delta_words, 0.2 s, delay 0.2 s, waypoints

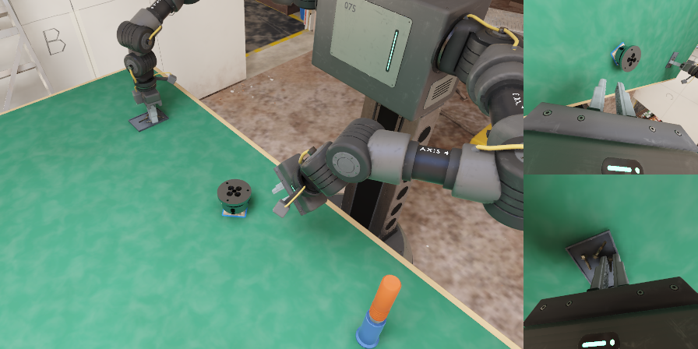R -367 808 1083, 0 100 -1, 53 -1 -85, 10. L 44 649 586, -35 82 45, -51 -57 64, 18. Base. Camera 827, 0 71 71, 100 0 0

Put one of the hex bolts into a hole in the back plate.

R up 4 tipaway 0 close 10 L right 0 B500500500
